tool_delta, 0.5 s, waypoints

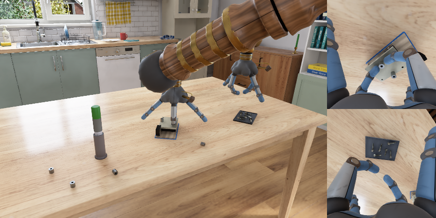R 405 395 1177, 0 100 0, -93 0 -38, 24, tips 0 -22 163, 144 0 159, 0 22 163, -144 0 160. L 51 486 1029, 0 100 0, -9 0 -100, 24, tips 0 22 163, 146 0 158, 0 -22 163, -146 0 158. Base. Camera 524, 0 38 93, 100 0 0

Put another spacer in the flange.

R500500500500500500499t500501500i502500498m500500500r497500497 L496506452500500499501t500500500i500500501m500500500r499500500 B500500500
